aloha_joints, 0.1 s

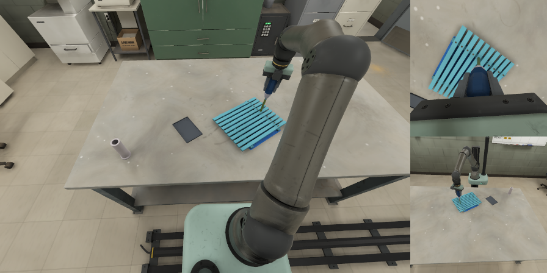R joints 23 37 11 75 -7 68 5, 622 -171 180, 1 0 -100, -30 -96 0, 33. Torso joints 429. Base. Camera 5 149 670, 57 -1 -82, -2 -100 0
[0.401, 0.643, 0.184, 1.317, -0.117, 1.188, 0.091, 0.30, 0.429, 0.000, 0.000, 0.000]

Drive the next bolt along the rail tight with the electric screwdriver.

[0.403, 0.644, 0.185, 1.317, -0.114, 1.188, 0.089, 0.21, 0.429, 0.000, 0.000, 0.000]
